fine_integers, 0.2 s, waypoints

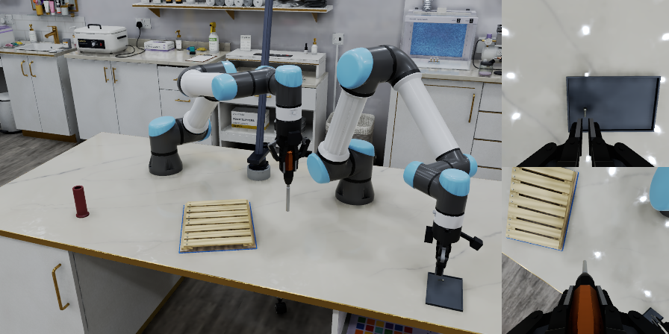R 479 268 294, 1 2 -100, -62 79 1, 30. L 520 737 50, 0 0 -100, 100 -2 0, 8. Camera 1807 642 905, -85 -32 -41, -34 94 -2
47941,26793,29446,-10243,29548,226,3000,51959,73667,5033,22363,21977,8,800

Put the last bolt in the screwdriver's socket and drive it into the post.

47938,26781,29502,-10240,29541,207,2134,51842,73582,3833,22490,21847,39,900
